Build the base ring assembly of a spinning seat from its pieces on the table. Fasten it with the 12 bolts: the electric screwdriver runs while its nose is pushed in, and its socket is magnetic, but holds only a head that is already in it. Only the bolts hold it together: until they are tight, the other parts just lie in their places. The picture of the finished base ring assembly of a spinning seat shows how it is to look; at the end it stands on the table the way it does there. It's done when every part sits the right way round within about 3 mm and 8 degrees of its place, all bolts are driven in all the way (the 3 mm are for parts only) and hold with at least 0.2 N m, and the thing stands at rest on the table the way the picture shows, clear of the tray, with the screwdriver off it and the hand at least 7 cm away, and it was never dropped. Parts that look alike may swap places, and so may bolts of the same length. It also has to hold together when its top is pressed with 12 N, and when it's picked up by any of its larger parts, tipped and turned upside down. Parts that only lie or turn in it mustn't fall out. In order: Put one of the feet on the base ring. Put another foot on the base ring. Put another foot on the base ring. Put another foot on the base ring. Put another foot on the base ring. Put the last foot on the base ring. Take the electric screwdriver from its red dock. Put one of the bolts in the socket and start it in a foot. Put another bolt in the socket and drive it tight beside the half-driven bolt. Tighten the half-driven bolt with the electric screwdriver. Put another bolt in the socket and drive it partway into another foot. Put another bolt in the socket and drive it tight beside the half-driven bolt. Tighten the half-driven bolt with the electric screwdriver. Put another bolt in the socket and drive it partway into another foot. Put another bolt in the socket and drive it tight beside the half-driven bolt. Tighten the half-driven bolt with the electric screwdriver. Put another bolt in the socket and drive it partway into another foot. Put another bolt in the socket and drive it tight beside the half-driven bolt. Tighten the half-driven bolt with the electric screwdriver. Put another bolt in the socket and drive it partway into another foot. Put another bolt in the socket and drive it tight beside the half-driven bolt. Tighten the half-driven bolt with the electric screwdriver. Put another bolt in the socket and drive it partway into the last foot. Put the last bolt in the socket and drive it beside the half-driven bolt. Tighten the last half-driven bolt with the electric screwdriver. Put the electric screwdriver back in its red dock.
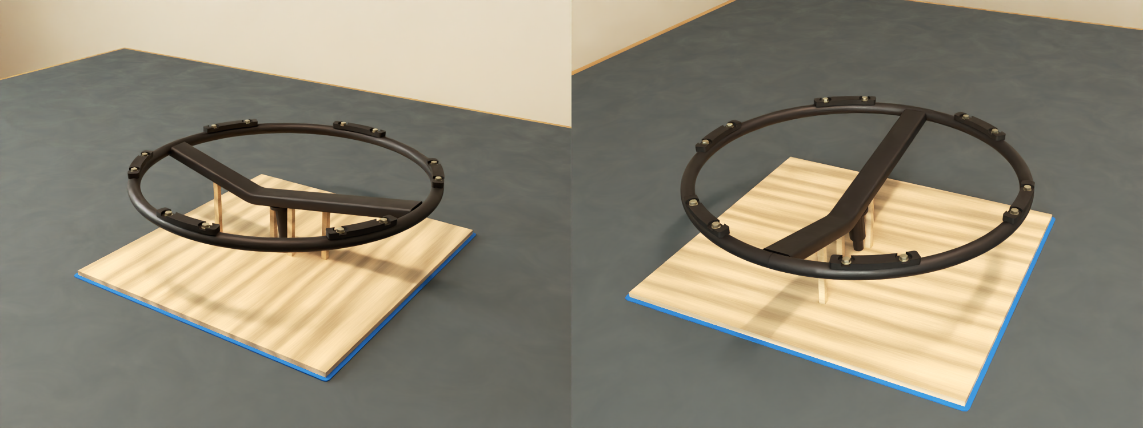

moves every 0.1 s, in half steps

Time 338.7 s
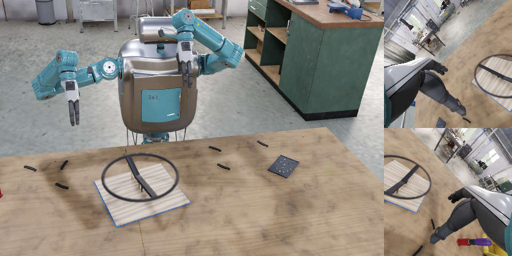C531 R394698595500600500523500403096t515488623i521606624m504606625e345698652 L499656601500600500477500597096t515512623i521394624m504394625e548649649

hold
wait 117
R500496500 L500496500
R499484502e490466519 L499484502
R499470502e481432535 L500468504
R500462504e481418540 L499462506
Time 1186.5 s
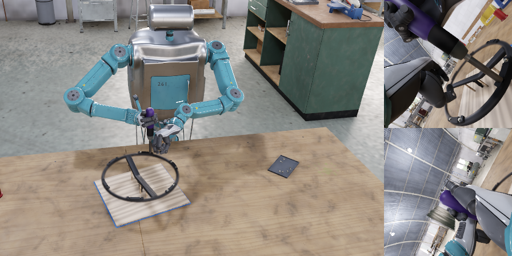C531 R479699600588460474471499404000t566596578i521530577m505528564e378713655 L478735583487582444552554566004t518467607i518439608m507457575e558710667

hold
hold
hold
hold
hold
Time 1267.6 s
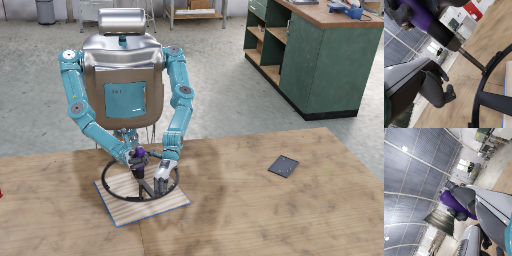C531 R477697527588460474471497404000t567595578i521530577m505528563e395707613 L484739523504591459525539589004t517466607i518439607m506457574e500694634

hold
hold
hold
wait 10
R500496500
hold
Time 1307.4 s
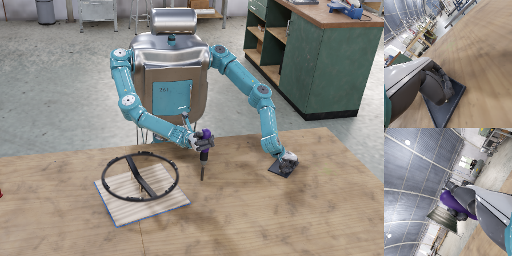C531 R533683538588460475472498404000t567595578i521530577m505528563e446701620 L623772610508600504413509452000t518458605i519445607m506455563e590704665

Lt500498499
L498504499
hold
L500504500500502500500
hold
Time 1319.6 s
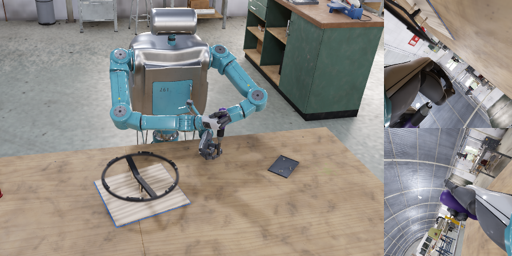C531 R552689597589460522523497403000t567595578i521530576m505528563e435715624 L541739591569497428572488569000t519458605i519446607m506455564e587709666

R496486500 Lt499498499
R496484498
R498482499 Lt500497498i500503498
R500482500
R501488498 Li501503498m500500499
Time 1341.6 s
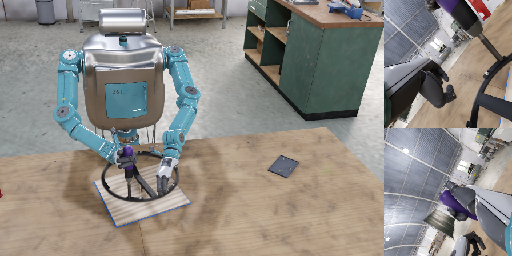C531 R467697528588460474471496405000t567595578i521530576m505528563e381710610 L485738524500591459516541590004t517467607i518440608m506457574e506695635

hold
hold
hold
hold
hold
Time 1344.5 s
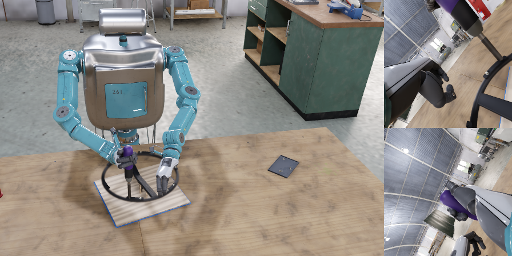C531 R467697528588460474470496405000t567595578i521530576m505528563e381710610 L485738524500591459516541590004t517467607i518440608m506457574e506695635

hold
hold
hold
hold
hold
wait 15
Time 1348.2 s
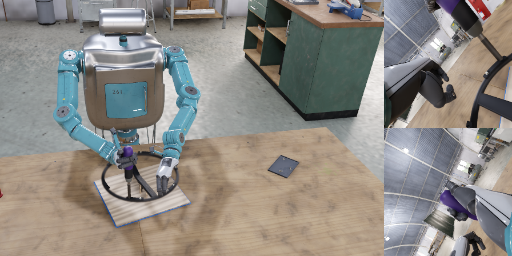C531 R467697528588460474471496405000t567595578i521530576m505528563e381710610 L485738524500591459516541590004t517467607i518440608m506457574e506695635

hold
hold
hold
hold
hold
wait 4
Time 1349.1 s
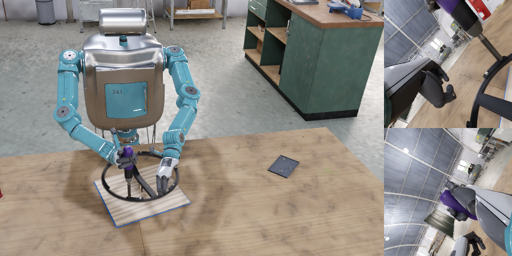C531 R467697528588460474471496405000t567595578i521530576m505528563e381710610 L485738524500591459516541590004t517467607i518440608m506457574e506695635

hold
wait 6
R499500502501500498500
R499502502
R500506500
R501508498501500498500
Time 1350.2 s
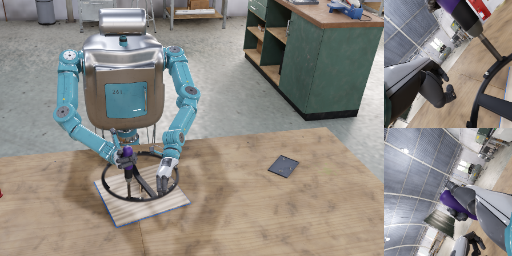C531 R467697528588460474471496405000t567595578i521530576m505528563e381710610 L485738524500591459516541590004t517467607i518440608m506457574e506695635

R501510498
hold
hold
R500508500
hold
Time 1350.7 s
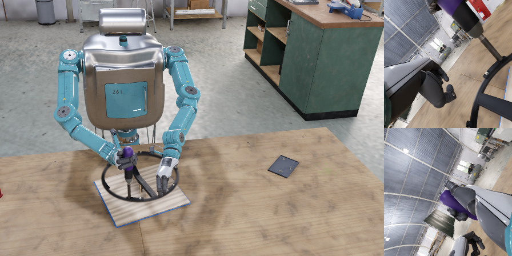C531 R467697528588460474471496405000t567595578i521530576m505528563e381710610 L485738524500591459516541590004t517467607i518440608m506457574e506695635

hold
hold
R500508500
hold
hold
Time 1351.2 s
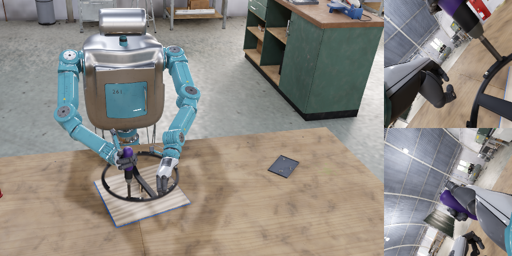C531 R467698527588460474471496405000t567595578i521530576m505528563e381710610 L485738524500591459516541590004t517467607i518440608m506457574e506695635

R500508500
hold
R500510500
hold
hold
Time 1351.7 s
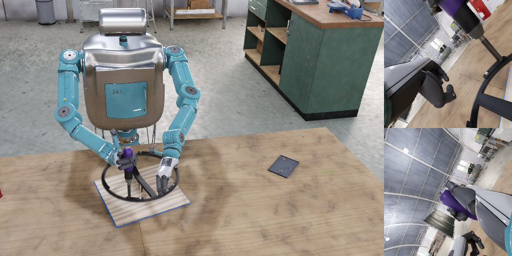C531 R467698527588460474471496405000t567595578i521530576m505528563e382710610 L485737524500591459516541590004t517467607i518440608m506457574e506695635

hold
hold
R499510502
hold
hold
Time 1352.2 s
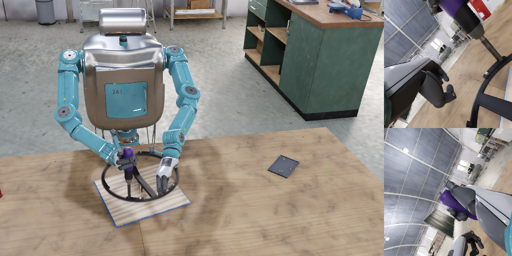C531 R467698528588460474471496405000t567595578i521530576m505528563e382711610 L485737524500591459516541590004t517467607i518440608m506457574e506695635

hold
hold
hold
R498510499
hold
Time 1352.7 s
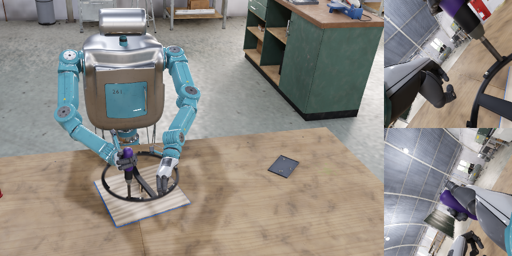C531 R467698528588460474471496405000t567595578i521530576m505528563e382711610 L485737524500591459516541590004t517467607i518440608m506457574e506695635

hold
R499510502
hold
hold
R500510500
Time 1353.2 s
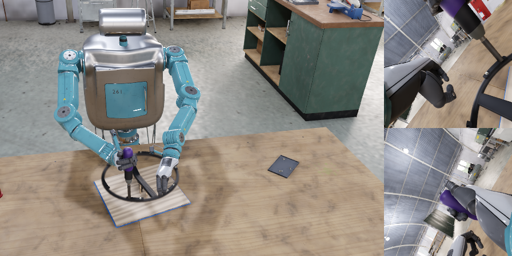C531 R467698528588460475471496405000t567595578i521530576m505528563e381711610 L485737524500591459516541590004t517467607i518440608m506457574e506695635

hold
hold
hold
hold
hold
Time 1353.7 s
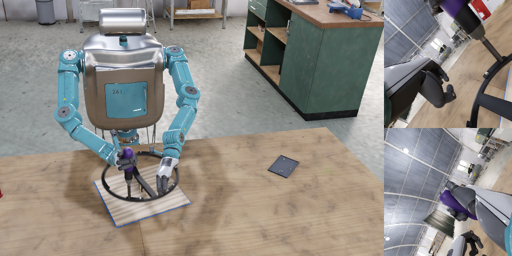C531 R467699528588460475471496405000t567595578i521530576m505528563e382711610 L485737524500591459516541590004t517467607i518440608m506457574e506695635

hold
hold
hold
hold
hold
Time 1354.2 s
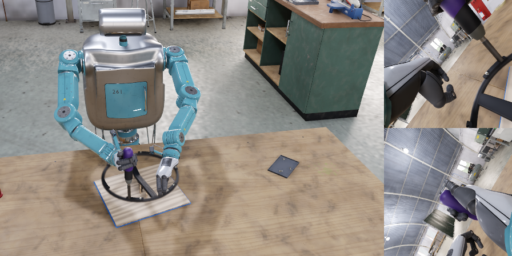C531 R467699528588460475471496404000t567595578i521530576m505527562e382711610 L485737524500591459516541590004t517467607i518440608m506457574e506695635

hold
hold
hold
hold
hold
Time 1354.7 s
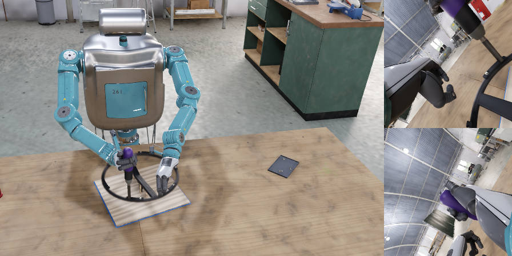C531 R467699528588460475471496404000t567595578i521530576m505528563e382711610 L485737524500591459516541590004t517467607i518440608m506457574e506695635

R500506500
R500502500
R500492500
R500482500
R506476501
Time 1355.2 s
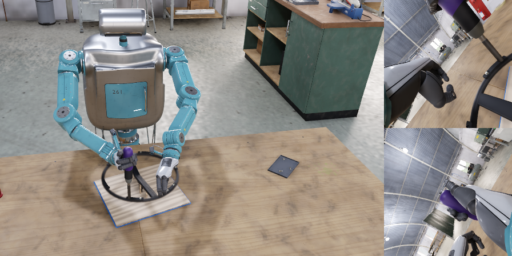C531 R467698527588460474471497404000t567595578i521530576m505528563e381711610 L485738524500591459516541590004t517467607i518440608m506457574e506695635

R516472500
R530484498
R540494497
R539500499
R529498497
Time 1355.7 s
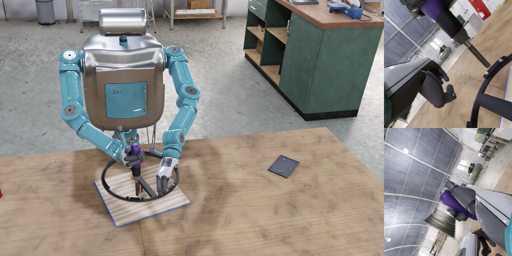C531 R474694527587459475471497404000t567595578i521530576m505528563e389708610 L485738524500591459516541590004t517467607i518440608m506457574e506695635

R515498497
R505500498501500503500
hold
hold
hold
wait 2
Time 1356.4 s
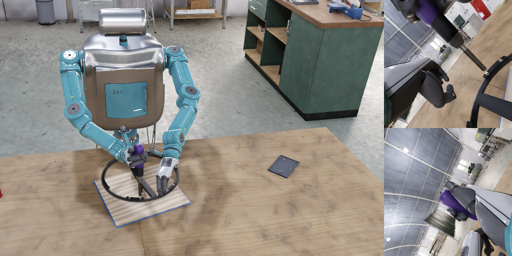C531 R476694527588459474471497404000t567595578i521530576m505528563e392707611 L485738524500591459516541590004t517467607i518440608m506457574e506695635

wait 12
R502500501
R502504501
R503508499
R501510498
R501508498
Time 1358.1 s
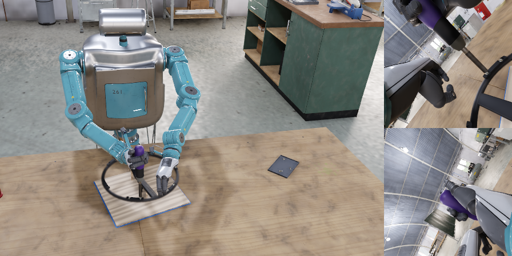C531 R476695527588459475471497404000t567595578i521530576m505528563e393707611 L485738524500591459516541590004t517467607i518440608m506457574e506695635

R501508498
R500506500
R500506500500500500500
R500508500
R500510500
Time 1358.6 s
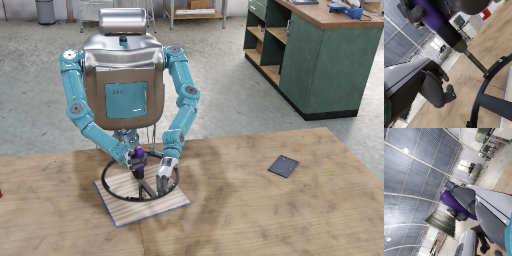C531 R476697527588459475471497404000t567595578i521530576m505528563e394707612 L485737524500591459516541590004t517467607i518440608m506457574e506695635

R500512500501500498500
R498512499
R500512500
hold
R500510500
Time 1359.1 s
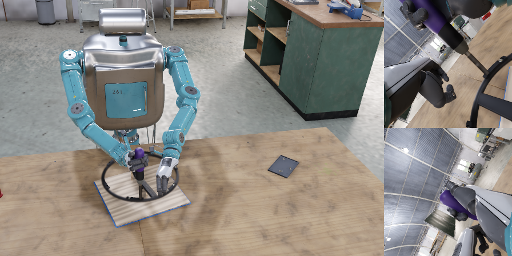C531 R477698527588459475471497404000t567595578i521530576m505528563e395707612 L485738524500591459516541590004t517467607i518440608m506457574e506695635

hold
R500510500
hold
hold
R499510502
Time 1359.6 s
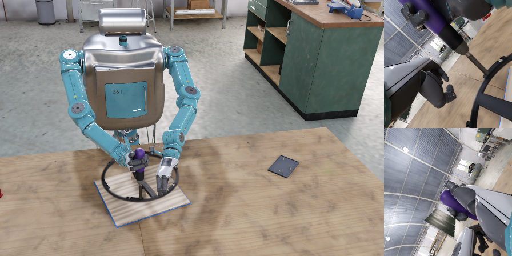C531 R477698527588459475471497404000t567595578i521530576m505528563e395707612 L484738524500591459516541590004t517467607i518440608m506457574e506695635

hold
hold
R497510501
hold
hold
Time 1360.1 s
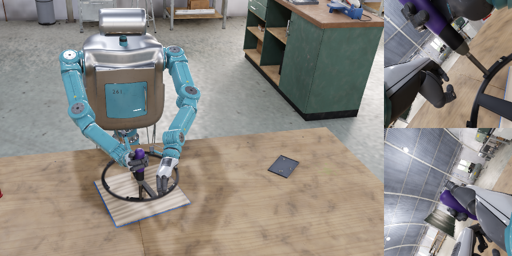C531 R477698527588459475471496404000t567595578i521530576m505528563e395707612 L485737524500591459516541590004t517467607i518440608m506457574e506695635

R499512502
hold
hold
hold
R498512499
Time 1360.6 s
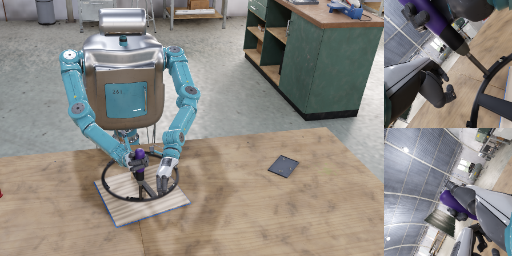C531 R477699527588459475471496404000t567595578i521530576m505528563e395707612 L485737524500591459516541590004t517467607i518440608m506457574e506695635

hold
hold
hold
hold
hold
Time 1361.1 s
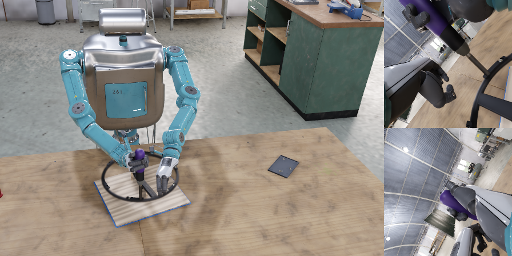C531 R477699527588459475471496404000t567595578i521530576m505528563e396707612 L485737524500591459516541590004t517467607i518440608m506457574e506695635

hold
R497510501
hold
hold
hold
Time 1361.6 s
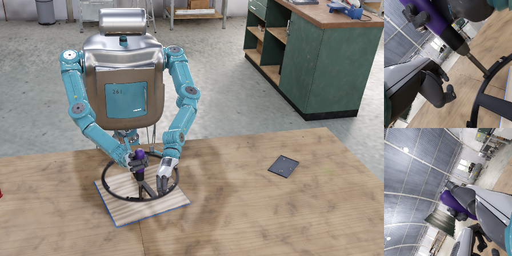C531 R477699527588459475471496404000t567595578i521530576m505528563e396707612 L485737524500591459516541590004t517467607i518440608m506457574e506695635

hold
hold
R499508502
R500502500
R498494499
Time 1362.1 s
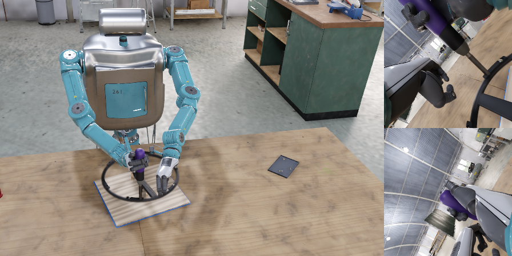C531 R477698527588459475471496404000t567595578i521530576m505528563e395707612 L484738524500591459516541590004t517467607i518440608m506457574e506695635

R497484501
R499482502
R501476503
R503482504
hold
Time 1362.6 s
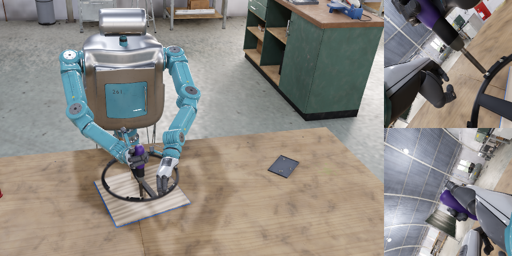C531 R477694527587458475471497404000t567595578i521530576m505528563e394707611 L485737524500591459516541590004t517467607i518440608m506457574e506695635

hold
hold
hold
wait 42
R500496500
R500494500
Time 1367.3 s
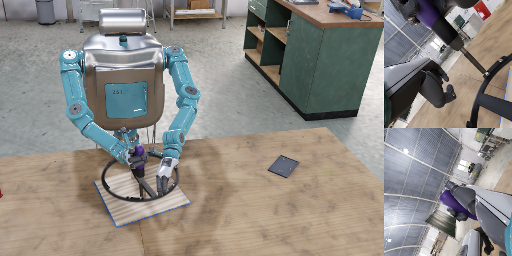C531 R477694527587458475471497404000t567595578i521530576m505528563e393707611 L485738524500591459516541590004t517467607i518440608m506457574e506695635

R501488498e496490495
R501480498
R500464500
R497452501
R499444502
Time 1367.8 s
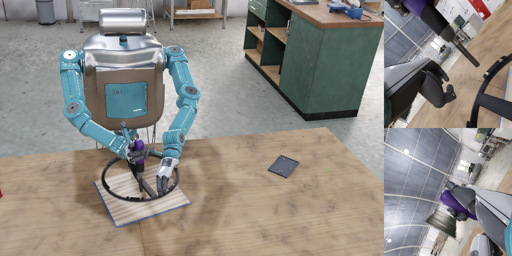C531 R476687527587458474471497404000t567595578i521530576m505528563e391705610 L485738524500591459516541590004t517467607i518440608m506457574e506695635

R500444500
R502454501
R502466501
R500482500
R500492500
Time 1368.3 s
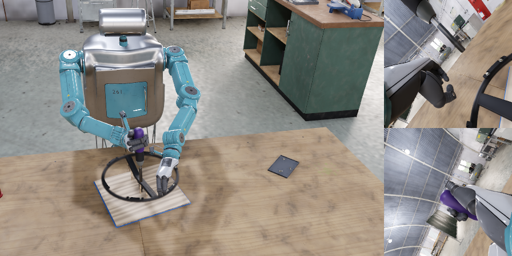C531 R476677527587458474471497404000t567595578i521530576m505528563e389703609 L485738524500591459516541590004t517467607i518440608m506457574e506695635

hold
hold
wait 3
B499504500
B496514500
B493527500
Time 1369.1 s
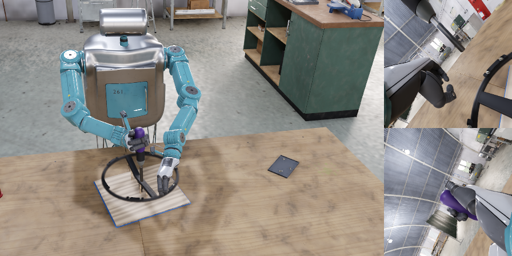C531 R478677528587458474470497404000t567595578i521530576m505528563e392703610 L486738525500591459516540590004t517467607i518440608m506457574e508695636

B490539500
B487548501
B485554501
B484558500
B485558500
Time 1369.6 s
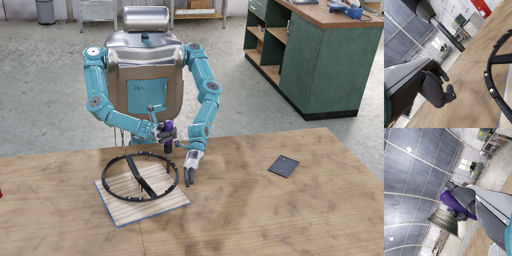C531 R503677542587458475471497404000t567595578i521530576m505528563e416703623 L512738539500591459516541590004t517467607i518440608m506457574e533695650

B486553500
B487546500
B490537500
B493526500
B497513500
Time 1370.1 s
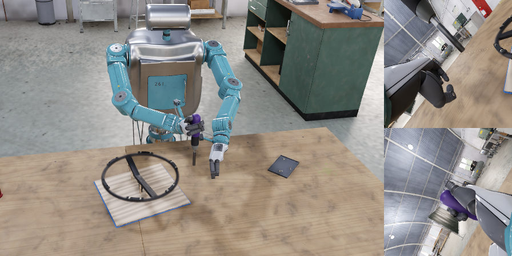C531 R526677555587458475471497404000t567595578i521530576m505528563e438703635 L534738551500591459516541590004t517467607i518440608m506457574e555695662

hold
hold
hold
hold
hold
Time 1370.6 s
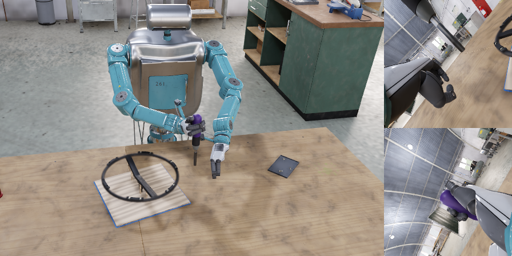C531 R525677554587458475471497404000t567595578i521530576m505528563e438703636 L534738551500591459516541590004t517467607i518440608m506457574e555695662

hold
hold
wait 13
L502500501
L508500507500496500500
L517504514502490501500
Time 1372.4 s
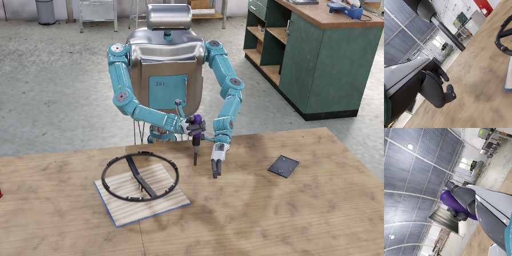C531 R526677554587458475471497404000t567595578i521530576m505528563e438703636 L535738552501591459514541590004t517467607i518440608m506457574e556695663

L530508525503482504500
L541510534502474505500
L551512541502468505500
L556512544504464505500
L558512545504462505500
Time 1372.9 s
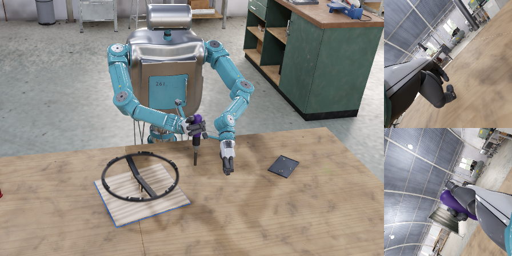C531 R526677554587458475471497404000t567595578i521530576m505528563e438703636 L547741562507592462487538591004t517467607i518440608m506457574e569701669

L558514545503462506500e535514524
L559518543503462506500
L561518542503462506500
L561516542504462505500
L561516542506462506500
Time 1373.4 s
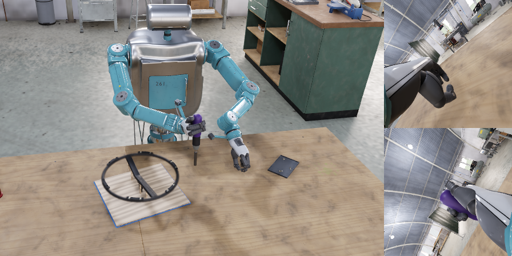C531 R526677554587458475471497404000t567595578i521530576m505528563e438703636 L564745574514594469454534582004t517467607i518440608m506457574e577705676

L560516544506462506500e521504516
L562514545504462505500
R500498500 L562514545504462505500
L559516546503462506500
L559518546503462506500
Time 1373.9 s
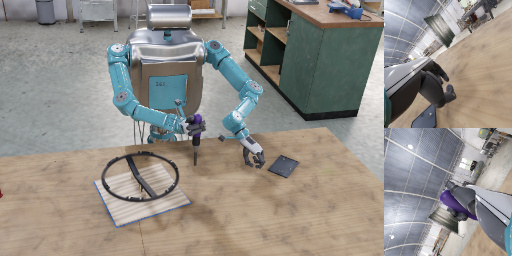C531 R526677555587458475471497404000t567595578i521530576m505528563e438704636 L580749586518596477427528562004t517467607i518440608m506457574e582707681

L560516544504462505500
L564516546506462506500
L563516548504464505500e515498515
L561516547503464506500
L562514545503462506500
